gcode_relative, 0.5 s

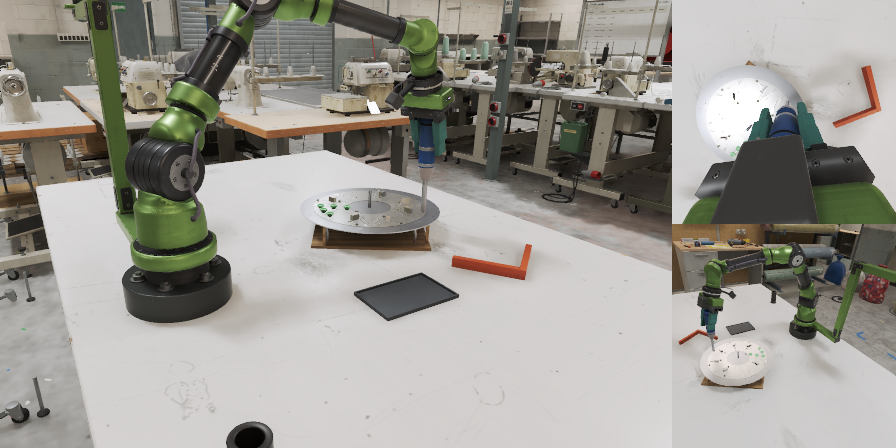R 538 3 195, 27 9 -96, 31 -95 0, 37. Camera -172 -743 401, 51 79 -35, 84 -54 1

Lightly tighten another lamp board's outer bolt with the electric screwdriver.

G91 G1 X0.0 Y0.0 Z0.0 A0.0 B0.0 C0.0 S0.5
